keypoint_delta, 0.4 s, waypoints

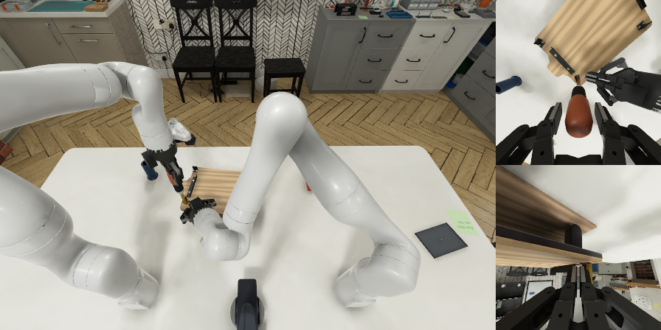R -191 706 393, -46 59 67, -82 0 -57, 3. L -231 557 419, 0 100 -1, 65 0 -76, 50. Camera 1581, 0 77 63, 100 0 0

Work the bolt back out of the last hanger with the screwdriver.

R500500500504500503496500497 L500500500476500486523500512
